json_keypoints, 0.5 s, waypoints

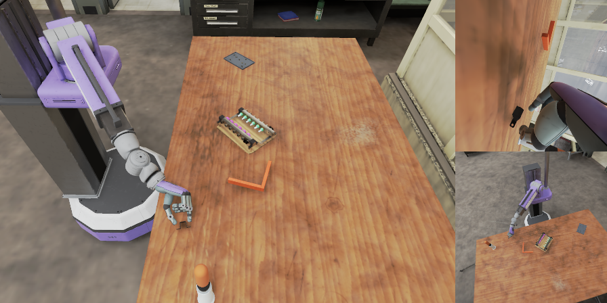R 496 -556 794, 19 -83 -52, 98 22 0, 15, tips 15 24 122, 15 71 123, 6 36 87, -8 31 78, -18 32 70. Base. Camera 653 -1021 1655, -1 66 -75, 100 2 0
{"arm": {"points": [474.2, -456.4, 856.5, 479.3, -560.1, 793.9, 513.4, -552.6, 793.9], "thumb": [15.0, 23.9, 122.0], "index": [15.1, 71.4, 123.0], "middle": [6.3, 36.2, 86.7], "ring": [-8.4, 31.2, 78.4], "little": [-18.0, 32.5, 70.2]}, "base": [0.0, 0.0, 0.000]}

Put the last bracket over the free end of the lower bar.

{"arm": {"points": [474.8, -456.0, 838.7, 480.1, -559.7, 776.0, 514.0, -552.2, 776.1], "thumb": [15.1, 23.7, 122.0], "index": [14.9, 70.9, 123.0], "middle": [6.3, 36.7, 86.4], "ring": [-8.4, 31.1, 78.1], "little": [-17.6, 32.3, 70.1]}, "base": [0.0, 0.2, 0.000]}
